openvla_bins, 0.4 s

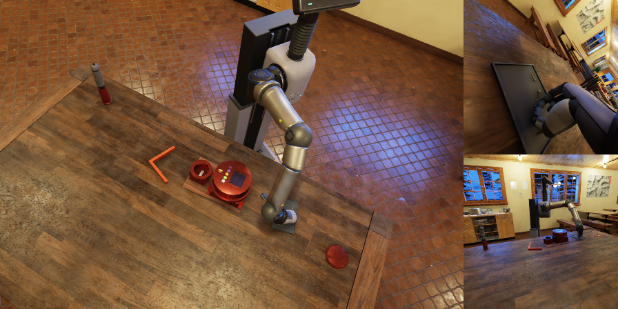R 222 275 1232, -6 51 86, 98 -11 14, 0, tips 15 34 89, 16 45 91, 6 37 55, -8 35 49. Base. Camera 1168, 10 -51 -85

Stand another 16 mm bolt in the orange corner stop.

128 126 124 128 128 128 0 128 128 128 128 128 128 128 128 128 128 129 127 128 128 128
